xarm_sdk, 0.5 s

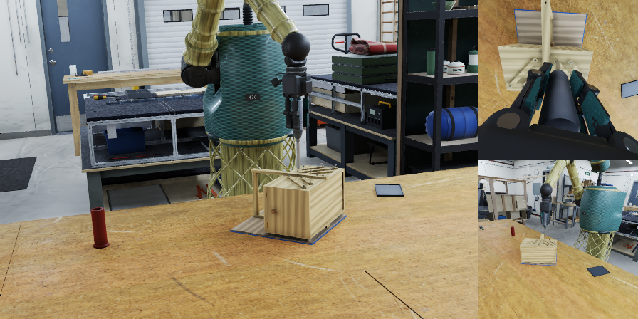R 725 114 324, 0 0 -100, -70 72 0, 32. Base. Camera 2517 -99 626, -97 1 -22, 3 100 -5
arm.set_servo_cartesian([725.2, 114.5, 324.0, -180.0, -0.2, -136.0])
arm.set_gripper_position(240)
base.move(0.0, 0.0, 0.0)

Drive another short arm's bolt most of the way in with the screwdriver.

arm.set_servo_cartesian([701.1, 142.0, 327.4, -180.1, -0.1, -136.0])
arm.set_gripper_position(173)
